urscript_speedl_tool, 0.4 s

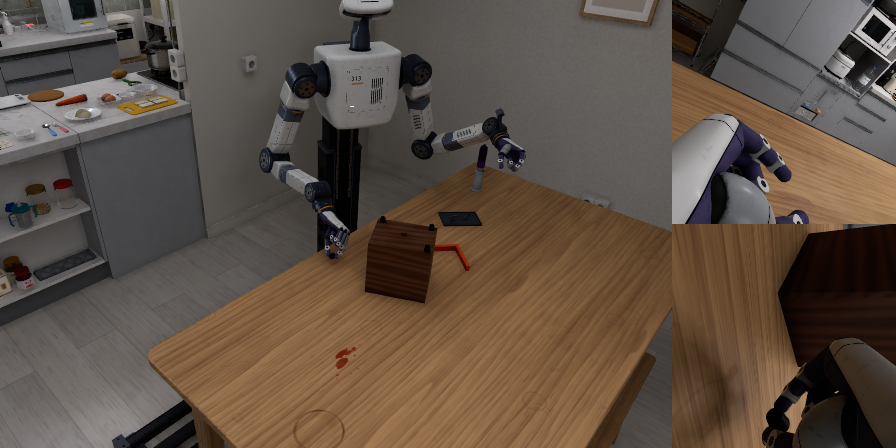R 14 1026 1456, -23 73 -64, 94 0 -34, 5, tips 15 32 124, 15 61 125, 7 44 68, -10 41 60, -21 40 54. L 615 795 1670, -45 34 -82, -88 0 48, 15, tips 15 -26 124, 15 -68 125, 6 -44 74, -10 -40 66, -21 -39 59. Base. Camera 1065, 1 53 85, 100 -2 0

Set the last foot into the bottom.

speedl(in_tool([-0.148, -0.089, -0.019, 0.22, 0.65, 0.36]), a=5) # right
rq_move(251) # right
set_thumb([0.000, -0.002, 0.002]) # right
set_index([0.000, 0.000, 0.000]) # right
set_middle([0.000, 0.000, 0.000]) # right
set_ring([0.000, 0.000, 0.000]) # right
set_little([-0.001, 0.001, 0.005]) # right
speedl(in_tool([0.000, 0.000, 0.000, 0.00, 0.00, 0.00]), a=5) # left
rq_move(215) # left
set_thumb([0.000, 0.000, 0.000]) # left
set_index([0.000, 0.000, 0.000]) # left
set_middle([0.000, 0.000, 0.000]) # left
set_ring([0.000, 0.000, 0.000]) # left
set_little([0.000, 0.000, 0.000]) # left
set_base([0.000, 0.000, 0.000])
